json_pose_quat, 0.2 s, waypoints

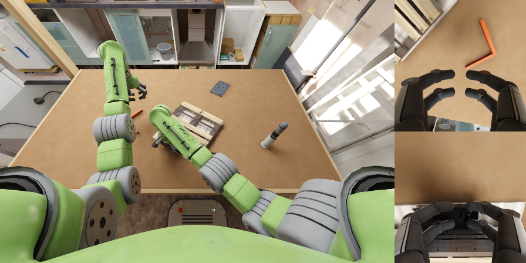R 435 148 777, -3 1 -100, 56 83 -1, 20, tips 18 -18 131, 18 18 130, -18 18 131, -18 -18 131. L 653 327 925, 12 2 -99, -28 96 -2, 17, tips 18 17 131, 18 -17 131, -18 -17 131, -18 17 131. Base. Head 0 58. Camera 103 2 1456, 53 0 -85, 0 -100 0
{"right": {"position": [0.435, 0.148, 0.777], "rotation": [0.015, -0.291, -0.957, 0.002], "gripper": 0.020, "thumb": [0.018, -0.018, 0.131], "index": [0.018, 0.018, 0.130], "middle": [-0.018, 0.018, 0.131], "ring": [-0.018, -0.018, 0.131]}, "left": {"position": [0.653, 0.327, 0.925], "rotation": [0.061, -0.144, 0.988, 0.001], "gripper": 0.017, "thumb": [0.018, 0.017, 0.131], "index": [0.018, -0.017, 0.131], "middle": [-0.018, -0.017, 0.131], "ring": [-0.018, 0.017, 0.131]}, "base": [0.000, 0.000, 0.000], "head": [0.000, 1.011]}

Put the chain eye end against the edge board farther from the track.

{"right": {"position": [0.433, 0.142, 0.776], "rotation": [0.015, -0.291, -0.957, 0.003], "index": [0.018, 0.018, 0.131]}, "left": {"gripper": 0.018}, "base": [0.000, 0.000, 0.001]}
